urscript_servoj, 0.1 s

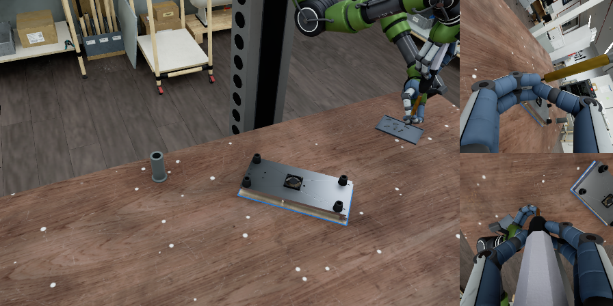R joints -11 32 92 36 -103 128, 627 -56 1122, 0 -2 -100, -22 -98 2, 19, tips 0 -16 145, 12 20 146, -12 18 146. L joints -8 25 34 117 -89 21, 623 -68 963, 48 -86 -21, -38 -41 83, 0, tips 0 4 129, 12 -3 131, -12 -4 131. Torso joints 743. Base. Camera 1071 -1044 1683, -59 44 -68, 59 81 2
servoj([-0.1871, 0.5632, 1.6022, 0.6309, -1.7991, 2.2404]) # right
rq_move(217) # right
set_thumb([0.000, -0.016, 0.145]) # right
set_index([0.012, 0.020, 0.146]) # right
set_middle([-0.012, 0.018, 0.146]) # right
servoj([-0.1455, 0.4345, 0.5956, 2.0430, -1.5467, 0.3751]) # left
rq_move(255) # left
set_thumb([0.000, 0.004, 0.129]) # left
set_index([0.012, -0.003, 0.131]) # left
set_middle([-0.012, -0.004, 0.131]) # left
set_torso([0.743])
set_base([0.000, 0.000, 0.0000])

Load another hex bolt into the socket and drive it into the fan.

servoj([-0.1883, 0.5683, 1.6040, 0.6315, -1.8046, 2.2458]) # right
rq_move(247) # right
set_thumb([0.000, 0.011, 0.131]) # right
set_index([0.012, -0.005, 0.135]) # right
set_middle([-0.012, -0.005, 0.136]) # right
servoj([-0.1456, 0.4334, 0.5980, 2.0430, -1.5460, 0.3760]) # left
set_index([0.012, -0.003, 0.130]) # left
set_middle([-0.012, -0.002, 0.130]) # left
set_base([0.000, 0.000, 0.0002])
